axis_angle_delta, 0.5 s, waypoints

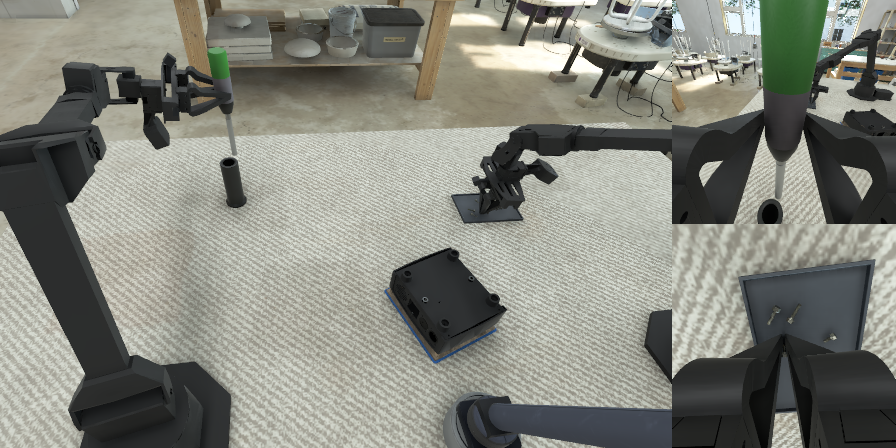R 456 -205 15, 0 3 -100, 100 -7 0, 2. L 547 363 279, 16 -97 -18, -99 -16 0, 32. Camera -121 261 625, 67 -13 -73, -14 -99 5

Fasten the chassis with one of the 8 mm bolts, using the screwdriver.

right rotation: 0.29 -0.14 0.95 0.5; gripper: 0.0
left position: -3.3 -8.3 1.1; rotation: 0.80 0.52 0.29 0.2; gripper: 2.8
